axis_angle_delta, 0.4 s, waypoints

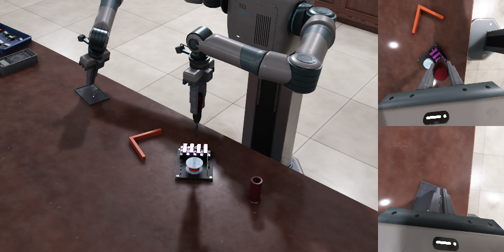R 482 -590 30, -2 -34 -94, -100 4 0, 8. L 545 56 217, 0 0 -100, -99 -12 0, 37. Base. Camera 1709 943 1217, -63 -50 -60, -63 77 2

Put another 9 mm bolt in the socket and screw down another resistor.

right position: 0.0 0.0 -1.2; rotation: -0.67 -0.74 0.05 0.1; gripper: 1.0
left position: 0.0 0.0 0.1; gripper: 2.8
base: 0.0 0.0 0.0
